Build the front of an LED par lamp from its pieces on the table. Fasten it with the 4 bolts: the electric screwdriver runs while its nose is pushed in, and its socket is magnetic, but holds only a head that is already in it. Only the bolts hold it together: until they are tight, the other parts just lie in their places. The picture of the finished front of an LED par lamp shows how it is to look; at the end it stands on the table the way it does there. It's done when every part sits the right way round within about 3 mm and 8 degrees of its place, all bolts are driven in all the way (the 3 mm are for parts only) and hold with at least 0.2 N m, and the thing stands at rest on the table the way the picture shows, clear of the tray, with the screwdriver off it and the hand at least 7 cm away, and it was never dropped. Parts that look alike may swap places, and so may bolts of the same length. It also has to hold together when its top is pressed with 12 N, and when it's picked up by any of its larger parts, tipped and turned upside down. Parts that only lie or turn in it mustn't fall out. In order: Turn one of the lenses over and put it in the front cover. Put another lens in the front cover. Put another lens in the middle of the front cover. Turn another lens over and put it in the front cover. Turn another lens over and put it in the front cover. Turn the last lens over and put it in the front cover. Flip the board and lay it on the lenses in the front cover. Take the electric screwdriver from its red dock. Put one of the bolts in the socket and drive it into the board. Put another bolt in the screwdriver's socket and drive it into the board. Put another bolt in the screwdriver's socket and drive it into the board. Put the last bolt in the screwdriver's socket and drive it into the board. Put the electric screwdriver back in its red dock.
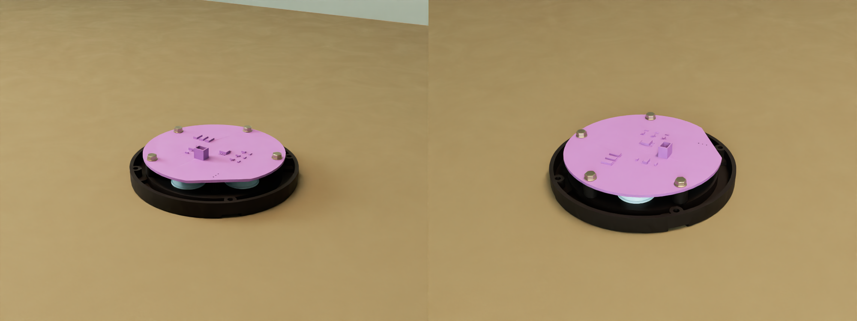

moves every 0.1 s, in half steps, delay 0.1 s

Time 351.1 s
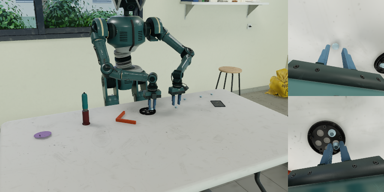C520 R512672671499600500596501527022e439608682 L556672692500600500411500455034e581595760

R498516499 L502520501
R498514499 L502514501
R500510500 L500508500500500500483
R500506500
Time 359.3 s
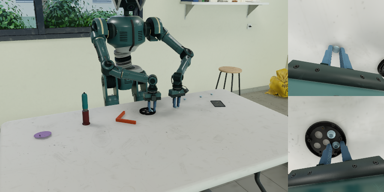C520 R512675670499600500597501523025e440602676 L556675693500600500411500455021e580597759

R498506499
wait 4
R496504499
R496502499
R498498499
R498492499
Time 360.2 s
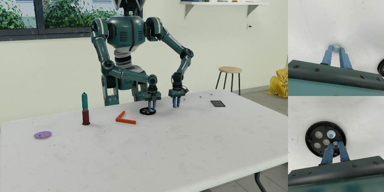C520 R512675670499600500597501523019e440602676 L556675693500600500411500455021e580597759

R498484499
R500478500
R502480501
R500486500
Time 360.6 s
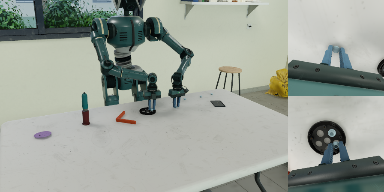C520 R512672670499600500597501523019e439601675 L556675692500600500411500455021e580597759

R500492500
hold
hold
hold
Re514436456
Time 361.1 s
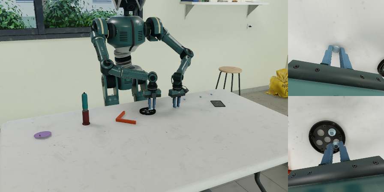C520 R512670670499600500597501523019e439601674 L556675692500600500411500455021e580597759

hold
R497500491
R501502492
R503498478
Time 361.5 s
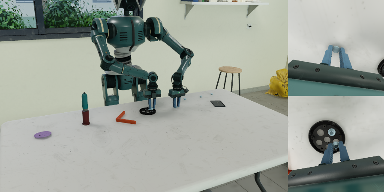C520 R512671670499600500597501523019e441593669 L556675692500600500411500455021e580597759

R507498465
R509498453
R512498445
R512500445
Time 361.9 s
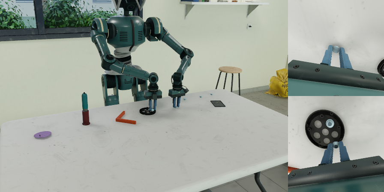C520 R513670663499600500597501523019e443591669 L556675692500600500411500455021e580597759

R509504448
R507510458
R506516470
R504520482
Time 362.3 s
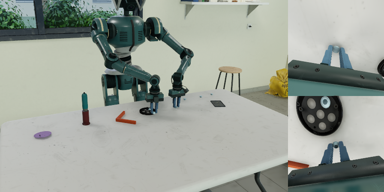C520 R515671652499600500597501523019e448590670 L556675692500600500411500455021e580597759

R501522492
R500520500
R500516500
R500510500
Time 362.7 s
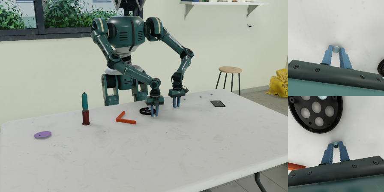C520 R516676650499600500597501523019e451591673 L556675692500600500411500455021e580597759

R500504500500500500516
R500504500
hold
hold
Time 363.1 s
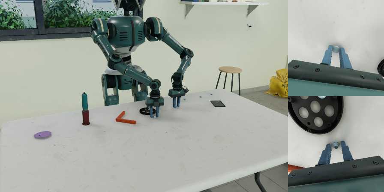C520 R516677650499600500597501523034e452592674 L556675692500600500411500455021e580597759

hold
R500496500
R500490500
R500480500
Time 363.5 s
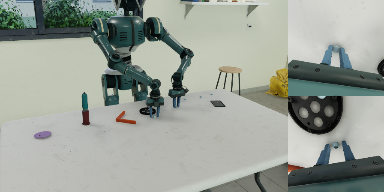C520 R516676650499600500597501523035e452592673 L556675692500600500411500455021e580597759

R500468500
R500462500
R498462499
R500466500
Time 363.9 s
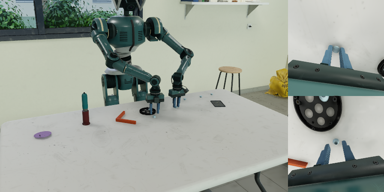C520 R516670650499600500597501523035e449589670 L556675692500600500411500455021e580597759

R500478500
R500488500
hold
hold
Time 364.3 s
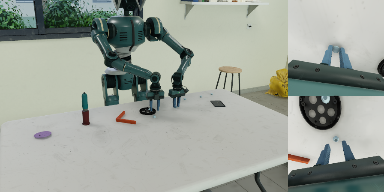C520 R516665650499600500597501523035e447587668 L556675693500600500411500455021e580597759

hold
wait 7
R500508500
R500520500503500499500
R499534502506500500500
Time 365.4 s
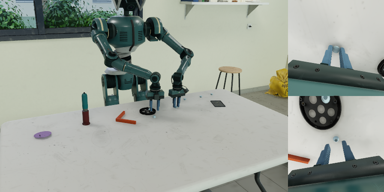C520 R516666650499600500597501523035e447587668 L556675692500600500411500455021e580597759

R501544503506500500500
R501542503
R502532501
R500520500
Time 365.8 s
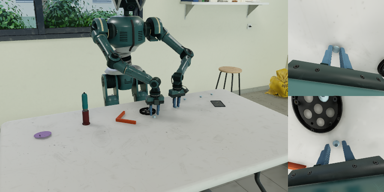C520 R516674650499600504597500523035e451590672 L556675693500600500411500455021e580597759

R500510500
R498504499
hold
R500500500
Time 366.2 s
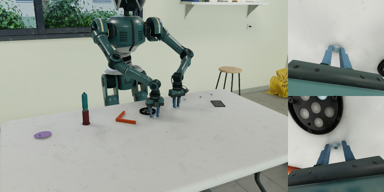C520 R516677650499600504597500523035e452591674 L556675692500600500411500455021e580597759

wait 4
R500500500500500500485
hold
hold
hold
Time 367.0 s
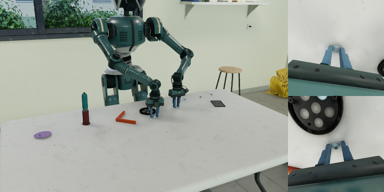C520 R516677650499600504597500523025e452591674 L556675693500600500411500455021e580597759

hold
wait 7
R500496500
R500490500
R498482506e487488483
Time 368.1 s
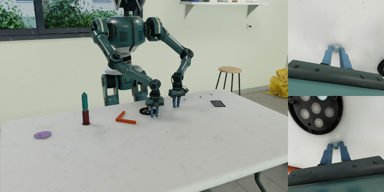C520 R516677650499600504597500523022e452591674 L556675692500600500411500455021e580597759

R497474516
R495472534
R491476547498500499500
R488484561496500501500
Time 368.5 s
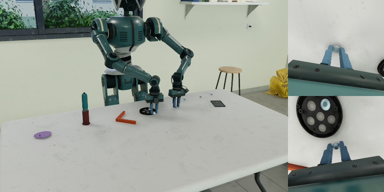C520 R515671655500600503597500523022e448589670 L556675692500600500411500455021e580597759

R488492570496500501500
R490498562
R491504546
R494508525500500500500
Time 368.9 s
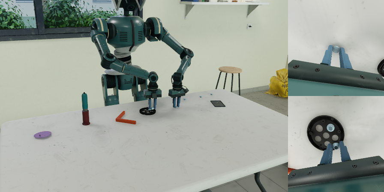C520 R513670668500600500597500523022e442590667 L556675693500600500411500455021e580597759

R496508511
hold
R500502500
hold
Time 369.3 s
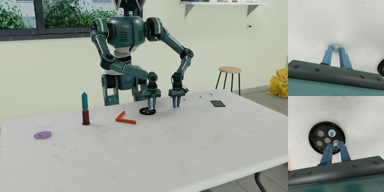C520 R512671671500600500597500523022e442591668 L556675692500600500411500455021e580597759

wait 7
R500504500
R500508500
R499514502
R499518502
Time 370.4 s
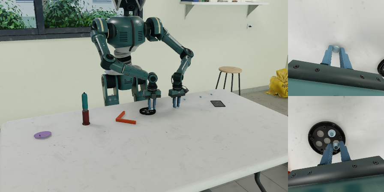C520 R512672671500600500597500523022e442591668 L556675693500600500411500455021e580597759

R500518500
R500512500
R500506500
R500504500
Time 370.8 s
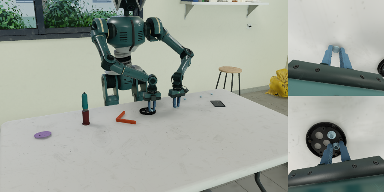C520 R512675671500600500597500523022e442592669 L556675692500600500411500455021e580597759

hold
hold
hold
hold
